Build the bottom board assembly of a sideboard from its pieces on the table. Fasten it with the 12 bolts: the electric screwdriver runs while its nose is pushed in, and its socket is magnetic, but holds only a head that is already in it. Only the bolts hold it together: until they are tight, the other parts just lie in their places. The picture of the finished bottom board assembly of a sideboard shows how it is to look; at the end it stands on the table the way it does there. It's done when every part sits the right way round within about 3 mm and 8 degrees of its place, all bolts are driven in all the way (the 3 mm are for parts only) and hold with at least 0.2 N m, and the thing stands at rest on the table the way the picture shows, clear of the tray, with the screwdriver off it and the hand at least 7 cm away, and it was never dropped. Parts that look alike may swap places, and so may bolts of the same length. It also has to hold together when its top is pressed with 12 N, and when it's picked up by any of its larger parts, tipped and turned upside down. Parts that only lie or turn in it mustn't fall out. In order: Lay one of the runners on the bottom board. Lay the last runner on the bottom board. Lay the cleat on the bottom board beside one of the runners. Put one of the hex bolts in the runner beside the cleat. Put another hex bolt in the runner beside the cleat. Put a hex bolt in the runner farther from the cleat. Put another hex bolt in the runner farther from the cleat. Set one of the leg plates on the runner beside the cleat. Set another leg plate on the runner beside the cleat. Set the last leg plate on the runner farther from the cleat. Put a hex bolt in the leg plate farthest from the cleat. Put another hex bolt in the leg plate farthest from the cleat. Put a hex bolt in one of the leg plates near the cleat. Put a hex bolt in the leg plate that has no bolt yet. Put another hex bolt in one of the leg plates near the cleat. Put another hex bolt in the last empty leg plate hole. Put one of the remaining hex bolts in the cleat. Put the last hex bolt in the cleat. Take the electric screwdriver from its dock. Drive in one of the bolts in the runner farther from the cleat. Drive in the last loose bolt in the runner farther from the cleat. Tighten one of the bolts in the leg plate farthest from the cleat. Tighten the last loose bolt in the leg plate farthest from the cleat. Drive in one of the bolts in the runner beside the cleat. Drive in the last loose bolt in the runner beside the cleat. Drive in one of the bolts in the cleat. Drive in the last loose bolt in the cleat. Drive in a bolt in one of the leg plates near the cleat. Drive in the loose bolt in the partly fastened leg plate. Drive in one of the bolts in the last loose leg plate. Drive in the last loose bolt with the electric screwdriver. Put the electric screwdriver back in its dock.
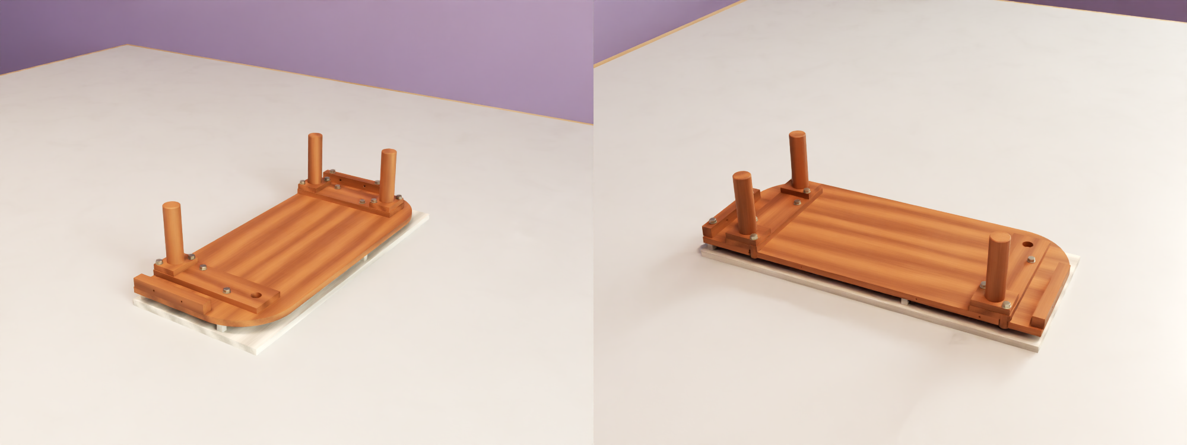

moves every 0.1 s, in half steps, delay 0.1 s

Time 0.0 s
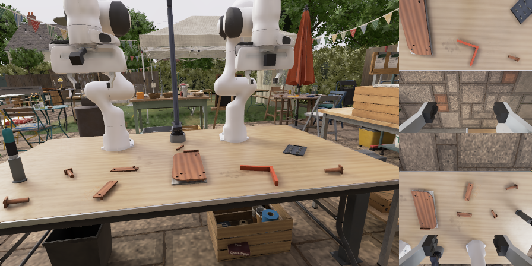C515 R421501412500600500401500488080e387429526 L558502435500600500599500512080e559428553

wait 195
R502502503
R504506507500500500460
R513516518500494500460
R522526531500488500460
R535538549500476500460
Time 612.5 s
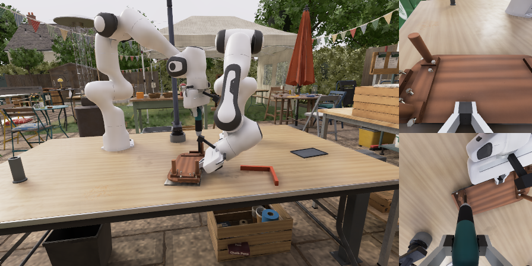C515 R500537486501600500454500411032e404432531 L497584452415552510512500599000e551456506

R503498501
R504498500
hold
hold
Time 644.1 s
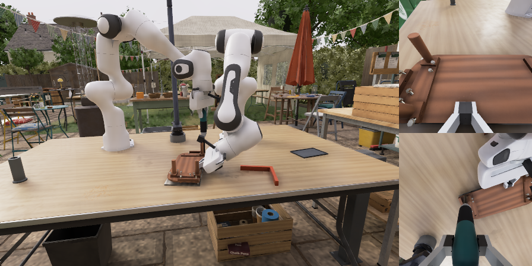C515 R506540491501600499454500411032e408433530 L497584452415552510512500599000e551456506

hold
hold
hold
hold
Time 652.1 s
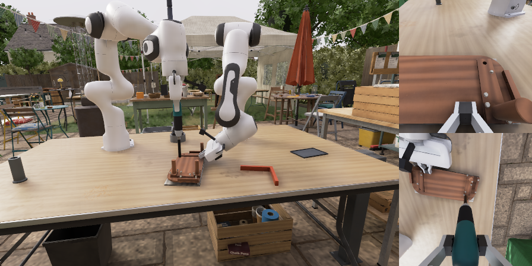C515 R481523437501600500505500400032e402434519 L500584478416553511513500599000e551446515

L502504499
L502504499
L500506500
L500508500
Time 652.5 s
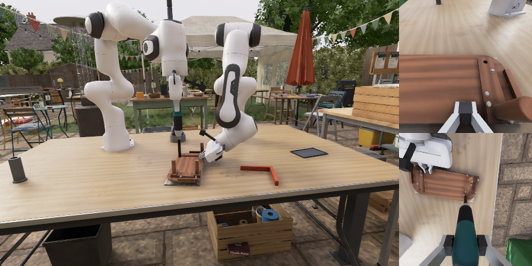C515 R481523437501600500505500400032e402434519 L500584478416553511512500599000e551447514

L500510500500500500500
hold
hold
hold
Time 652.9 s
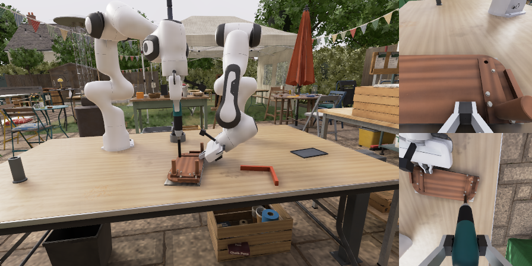C515 R481523437501600500505500400032e402434519 L500584478415552511513500599000e551447514

hold
hold
hold
hold
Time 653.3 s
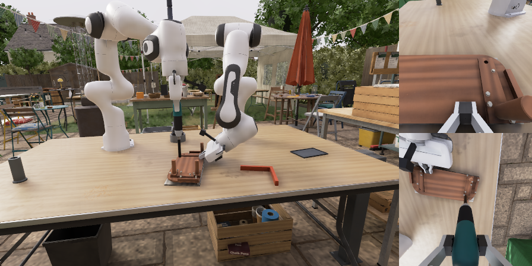C515 R481523437501600500505500400032e402434519 L500584478415552511513500599000e551447514

hold
hold
hold
hold
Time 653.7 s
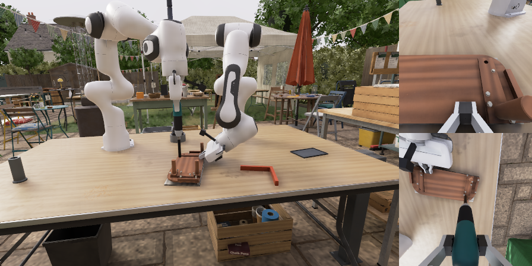C515 R481523437501600500505500400032e402434519 L500584478415552511513500599000e551447514

hold
hold
hold
hold
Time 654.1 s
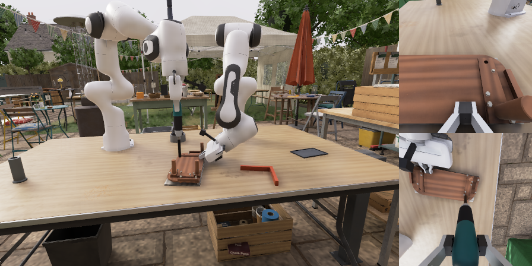C515 R481523437501600500505500400032e402434519 L500584478415552511513500599000e551447514

hold
hold
R503506498
R509516495
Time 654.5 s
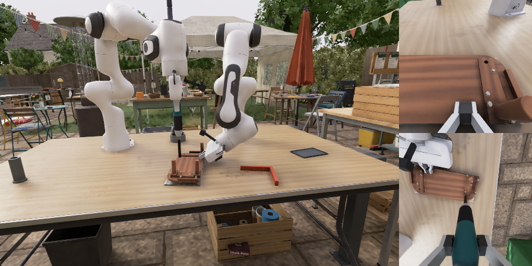C515 R481523437501600500505500400032e402434519 L500584478415552511513500599000e551447514

R517534490e521514484
R524546486
R520550487
R511542491499500498500 L499512503
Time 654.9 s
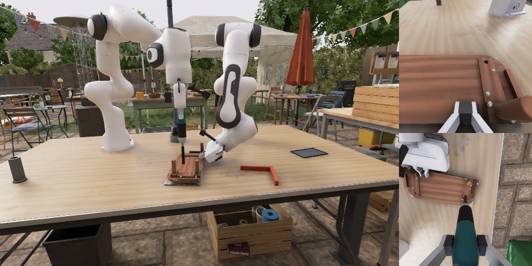C515 R485531435500600500505500400032e406437516 L500584478415552511513500599000e551447514

R506534494
R502528499
R498524501
R498514501
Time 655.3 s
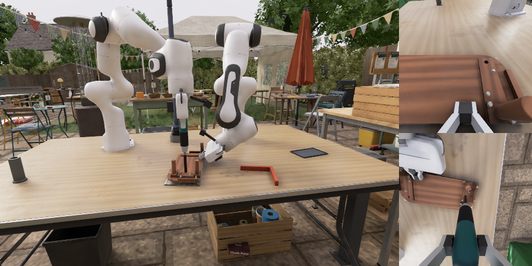C515 R486538434501600500505500400032e408439512 L500584477415552510513500599000e551447514

R500510500
R500506500
R500504500
R500504500
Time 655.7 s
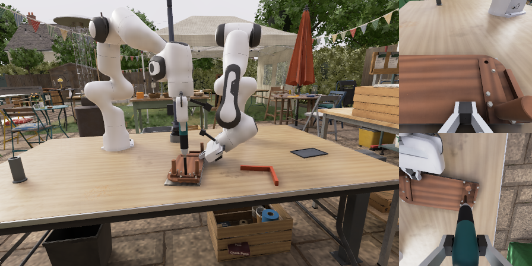C515 R486540434501600500505500400032e409440512 L500584477415552510513500599000e551447514

hold
hold
hold
hold
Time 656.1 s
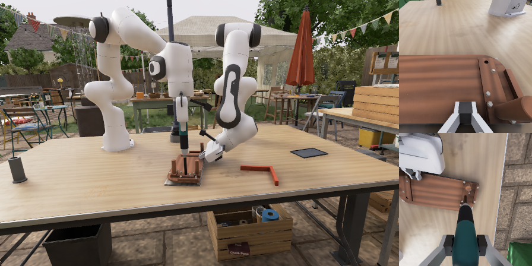C515 R486540434501600500505500400032e409440512 L500584477415552510513500599000e551447514

hold
hold
hold
R500502500
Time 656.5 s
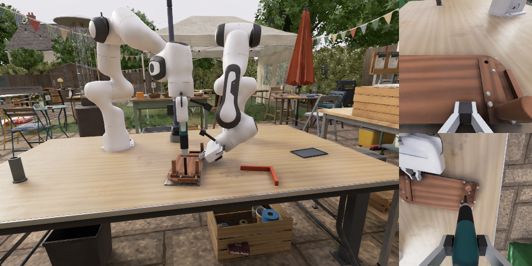C515 R486540434501600500505500400032e409440512 L500584477415552510513500599000e551447514

R500498500
R498490501
R497478502
R491472505
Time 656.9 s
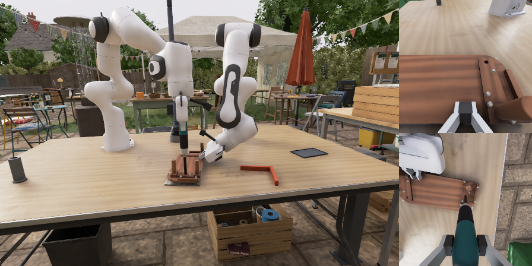C515 R485539434501600500505500400032e409440512 L500584477415552510513500599000e551447514

R484480512
R478492514
R480500513
R486502508
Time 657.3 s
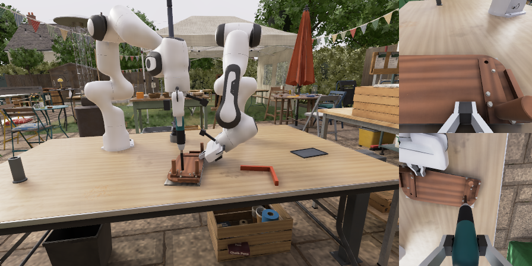C515 R482536436501600499505499400032e406437515 L500584477415552510513500599000e551447514

R495504503
R500504500
hold
R501500502
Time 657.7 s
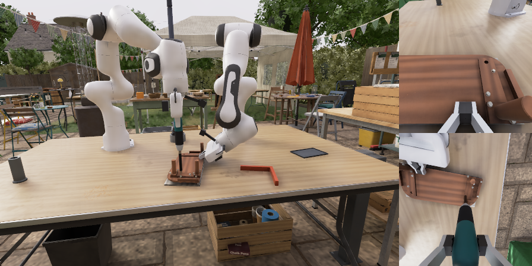C515 R481537437501600500505500400032e405437516 L500584477415552510513500599000e551447514

R498500501
hold
R498500497
hold
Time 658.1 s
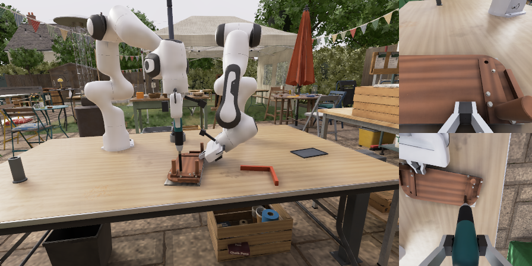C515 R481538437501600500505500400032e405437516 L500584477415552510513500599000e551447514

R501500497
R504498500
hold
R501500502
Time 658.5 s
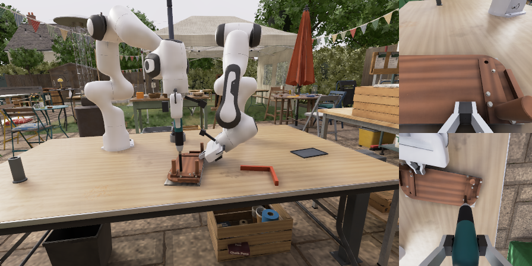C515 R481538437501600500505500400032e405437515 L500584477415552510513500599000e551447514

hold
hold
hold
hold
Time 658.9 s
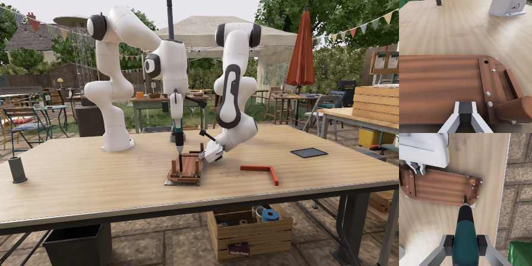C515 R481538437501600500505500400032e405437515 L500584477415552510513500599000e551447514

R497498499
R496498500
hold
R500500500
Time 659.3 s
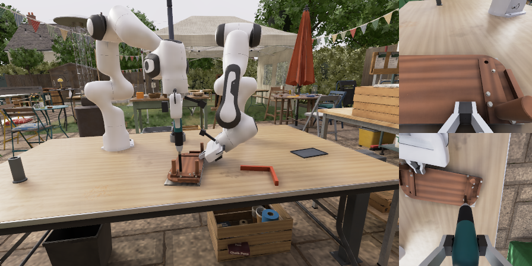C515 R480538437501600500505500400032e405437516 L500584477415552510513500599000e551447514

hold
hold
hold
hold
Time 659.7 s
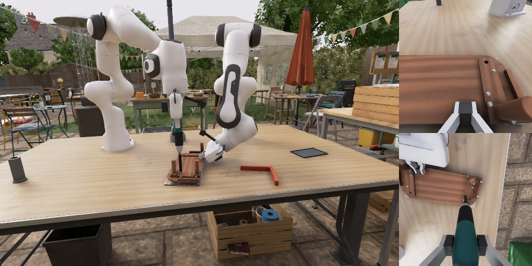C515 R481538437501600500505500400032e405437516 L500584477415552510513500599000e551447514

hold
hold
hold
hold
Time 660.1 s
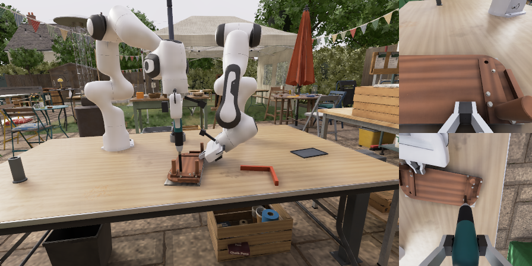C515 R481538437501600500505500400032e405437516 L500584477415552510513500599000e551447514

hold
hold
hold
hold
